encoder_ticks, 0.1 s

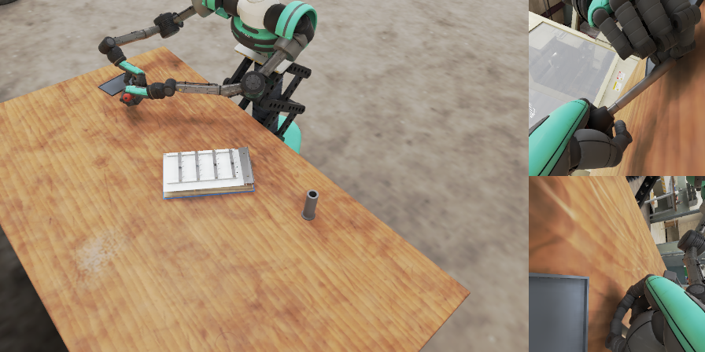R joints 54 41 -25 71 95 -100 -135, 567 -262 3, 39 38 -84, -73 68 -3, 0, tips 19 40 106, 19 51 107, 7 45 63, -10 43 56, -22 42 51. L joints 69 -1 -65 58 39 -19 -21, 682 -198 22, 63 -24 -74, -22 86 -46, 0, tips 35 -64 103, 20 -38 67, 5 -36 67, -9 -32 63, -22 -31 61. Torso joints 153. Base. Camera 1405 1048 1115, -55 -39 -74, -63 77 6
2667,2518,1766,2857,3129,908,508,0,19,40,106,19,51,107,7,45,63,-10,43,56,-22,42,51,2839,2034,1308,2710,2487,1835,1806,0,35,-64,103,20,-38,67,5,-36,67,-9,-32,63,-22,-31,61,153,0,0,2048

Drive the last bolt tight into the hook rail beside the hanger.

2653,2518,1781,2860,3144,925,536,0,18,43,104,20,48,105,7,45,64,-10,43,56,-21,41,52,2832,2030,1316,2714,2463,1830,1813,0,35,-65,102,20,-46,56,5,-47,60,-11,-42,57,-21,-39,48,153,0,0,2048
